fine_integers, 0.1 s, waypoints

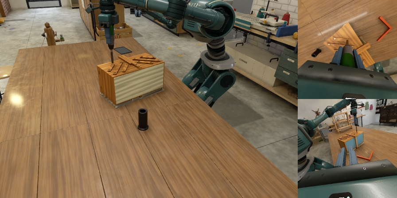R 411 -253 1073, 10 99 -13, 100 -10 0, 11. L 575 265 1061, 0 0 -100, -34 -94 0, 31. Base. Camera 505 1301 1373, -9 -84 -53, -99 11 0
41148,-25260,107264,-13753,-12521,-12162,1138,57523,26549,106112,30932,-5413,36,3094,0,0,0

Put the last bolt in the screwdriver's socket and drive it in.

41192,-25274,107206,-13810,-12698,-12095,1138,57523,26549,105312,30977,-5357,-6,149,-3,-11,1
